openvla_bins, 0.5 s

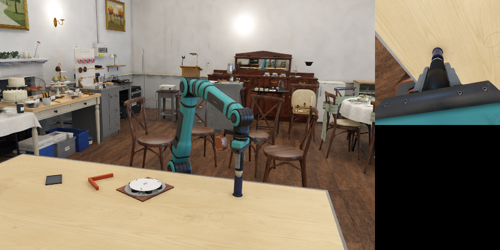R 242 183 1507, -2 97 23, -50 19 -85, 38. Base. Camera 671, 2 -97 -23

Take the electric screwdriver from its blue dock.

129 75 115 128 128 128 64 128 128 128
